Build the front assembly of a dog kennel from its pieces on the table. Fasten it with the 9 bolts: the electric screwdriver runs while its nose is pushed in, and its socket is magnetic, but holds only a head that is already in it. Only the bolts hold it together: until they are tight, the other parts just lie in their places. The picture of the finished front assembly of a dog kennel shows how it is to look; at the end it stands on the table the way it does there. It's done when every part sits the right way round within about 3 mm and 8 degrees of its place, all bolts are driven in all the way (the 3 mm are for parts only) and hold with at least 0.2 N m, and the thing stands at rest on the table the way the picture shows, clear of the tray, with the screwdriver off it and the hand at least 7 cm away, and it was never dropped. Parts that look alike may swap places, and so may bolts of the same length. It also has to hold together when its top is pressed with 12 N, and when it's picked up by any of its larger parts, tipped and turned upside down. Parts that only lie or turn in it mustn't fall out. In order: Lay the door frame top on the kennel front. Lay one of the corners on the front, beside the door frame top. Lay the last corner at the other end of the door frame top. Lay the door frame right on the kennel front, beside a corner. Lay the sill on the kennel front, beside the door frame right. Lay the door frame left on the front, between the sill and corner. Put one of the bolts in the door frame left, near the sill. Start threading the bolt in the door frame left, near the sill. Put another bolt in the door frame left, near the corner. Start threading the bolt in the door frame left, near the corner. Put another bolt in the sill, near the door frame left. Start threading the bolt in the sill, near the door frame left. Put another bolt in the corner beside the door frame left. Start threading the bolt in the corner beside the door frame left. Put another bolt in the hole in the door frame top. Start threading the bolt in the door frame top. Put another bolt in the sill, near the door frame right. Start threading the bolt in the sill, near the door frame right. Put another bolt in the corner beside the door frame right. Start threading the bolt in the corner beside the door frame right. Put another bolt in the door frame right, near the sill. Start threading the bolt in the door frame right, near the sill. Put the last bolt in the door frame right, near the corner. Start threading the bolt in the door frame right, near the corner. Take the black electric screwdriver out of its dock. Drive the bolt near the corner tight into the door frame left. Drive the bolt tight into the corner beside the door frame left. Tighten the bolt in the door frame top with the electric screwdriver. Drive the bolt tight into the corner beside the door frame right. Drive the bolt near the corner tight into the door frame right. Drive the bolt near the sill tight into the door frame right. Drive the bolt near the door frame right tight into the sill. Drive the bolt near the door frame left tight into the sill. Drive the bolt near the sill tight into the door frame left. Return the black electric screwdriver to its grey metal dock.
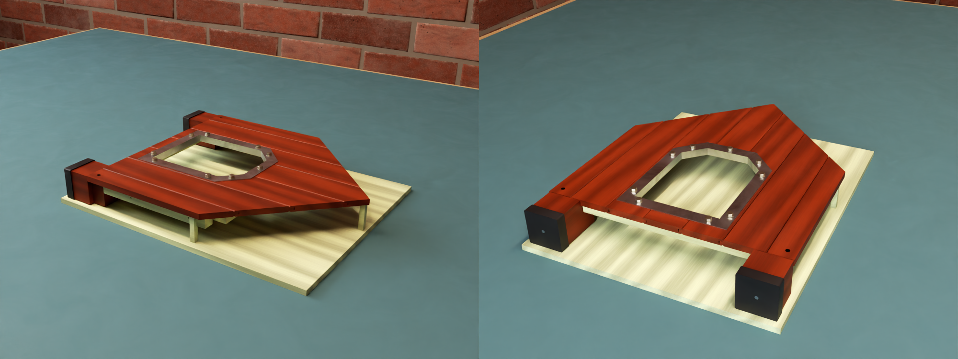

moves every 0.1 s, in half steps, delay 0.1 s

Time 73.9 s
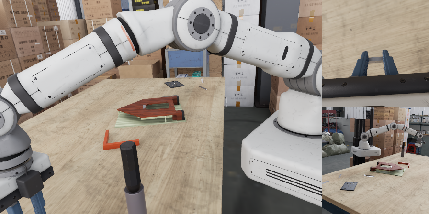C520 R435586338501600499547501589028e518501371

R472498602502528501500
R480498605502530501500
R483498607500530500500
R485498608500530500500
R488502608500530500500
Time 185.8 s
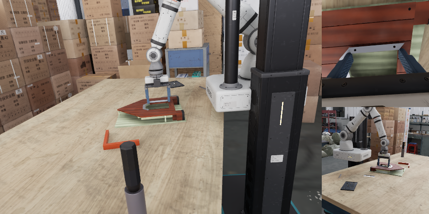C520 R493594523500600499600500506092e538455518

hold
R500500500
hold
hold
hold
R500500500500500500504
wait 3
R500494500
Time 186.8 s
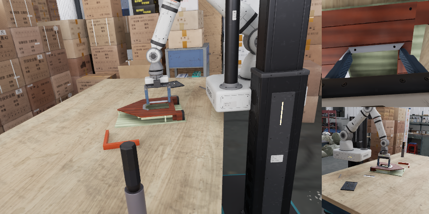C520 R493594523500600499600500506096e538455518

R500482500
R500472500
R500470500
R500476500
hold
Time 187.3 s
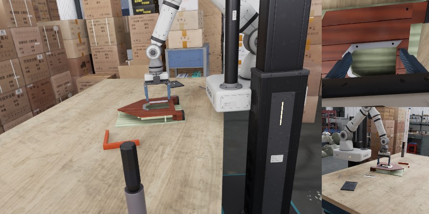C520 R493589523500600499600500506096e542451518

hold
hold
hold
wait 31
R498500499500498500460
R496500499500492500460
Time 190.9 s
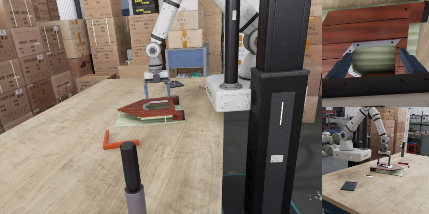C520 R493588523500600499600500506096e542451518

R492500497500486500460
R489502498500478500460
R486502495500472500460
R485502497500470500460
R483500496500470500460
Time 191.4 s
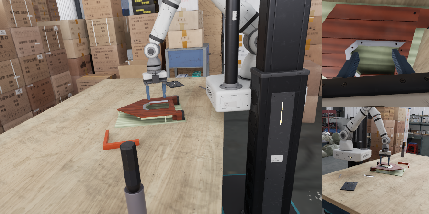C520 R491589522500600499598500521062e541452517

R485502494500470500460
R486502493500470500460
R487502494500470500465
R487500494500470500500
R486500495500470500500
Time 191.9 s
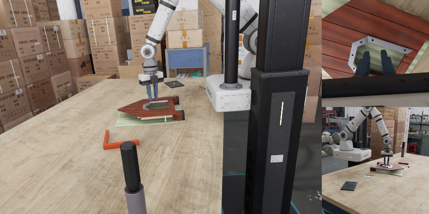C520 R487589521500600499587500550012e539454516

R485500494500470500500
R485502494500470500500
R487506494500472500500
R491510496500478500500
R494514498500486500500
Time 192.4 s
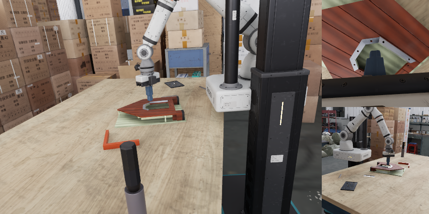C520 R483590520501600499572500569000e537456516

R497520501500492500500
R500522500
R500520500
R498512499
hold
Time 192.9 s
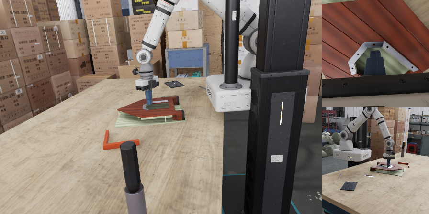C520 R482595519501600499567500575000e534459516

R500502500
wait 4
R498500503
R497500505
R497500505
R497500505
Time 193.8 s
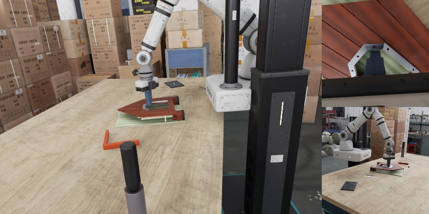C520 R482596520501600499567500574000e533460516

hold
R497500501
hold
hold
hold
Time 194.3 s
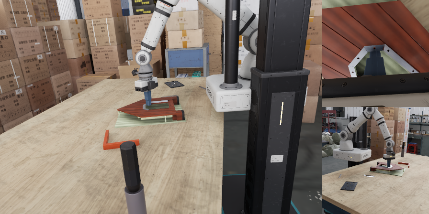C520 R481596520501600499567500574000e533460516

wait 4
R503496499
R505492496500500500538
R506480494
R506470494
R506468494
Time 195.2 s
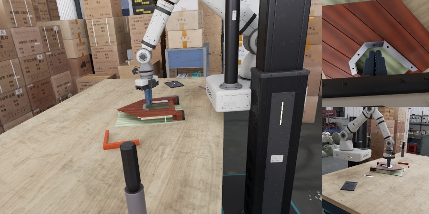C520 R482593519501600499567500574006e534459516

R505474496
R502486497
R500494500
hold
hold
hold
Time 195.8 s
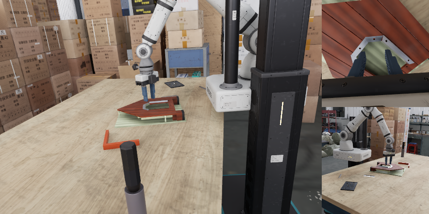C520 R483588519501600499567500574038e538455515

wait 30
R500500500500500500540
R503500499500506500540
R506502502500512500540
R511502505500522500540
R513502506500530500540
R514504507500534500540
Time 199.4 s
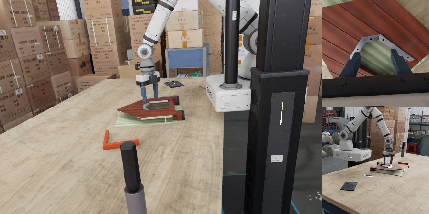C520 R485589520501600499577500564069e538455516

R516504508500536500500
R516504508500536500500
R516504508500536500500
R517504507500536500500
R517504507500536500500
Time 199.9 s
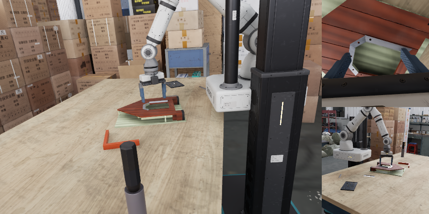C520 R489590521501600499592500538100e539454517

R514504507500534500500
R516506508500534500500
R514508507500530500500
R511510505500524500500
R507512504500514500500
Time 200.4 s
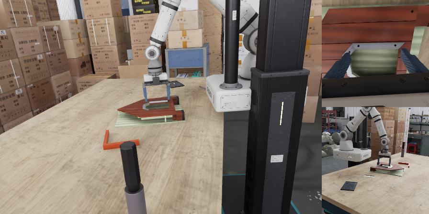C520 R493592523500600499600500507100e540454518

R503512502500506500500
R500510500
R500510500
R500506500
hold
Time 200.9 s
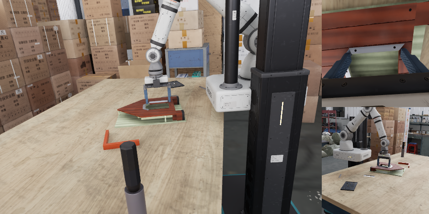C520 R493595524500600499600500504100e538455519

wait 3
R500500500500500500497
hold
hold
R500500500500500500497
hold
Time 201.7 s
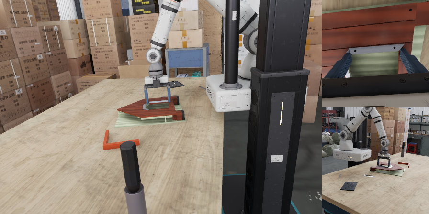C520 R493595524500600499600500504094e538455519

R500500500500500500497
hold
R500500500500500500497
hold
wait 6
R500496500
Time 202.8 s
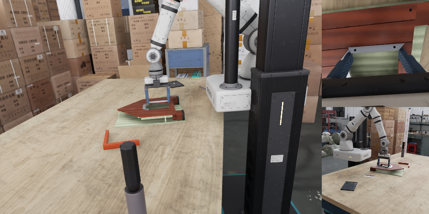C520 R493595524500600499600500504092e538455519

R501492498
R501488498500498500500
R501486498
R501490498502498501500
hold
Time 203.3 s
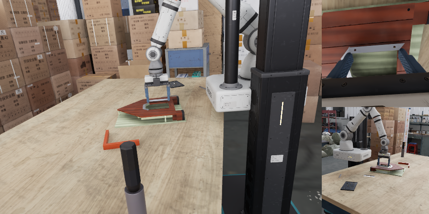C520 R493592523500600499600500505092e539454518

hold
hold
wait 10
R502504501
R502508501
R500510500
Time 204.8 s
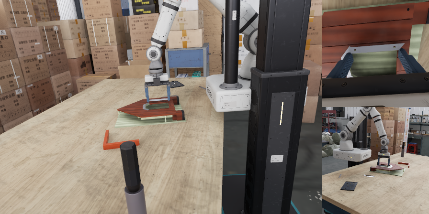C520 R494593523500600500600500506092e539454518

R500508500
R500506500
R500502500
hold
hold
